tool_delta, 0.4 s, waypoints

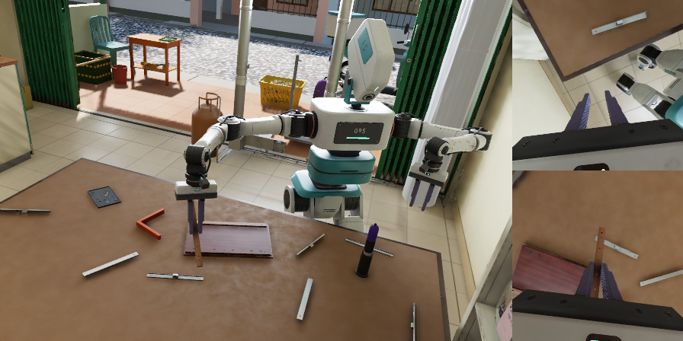R -130 798 1074, 3 99 -15, -96 -1 -28, 18. L 721 794 1336, 0 100 0, -83 0 56, 36. Base. Camera 1703, 4 46 89, 100 -9 0

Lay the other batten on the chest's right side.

R496438524529508439492 L500500500 B500500500
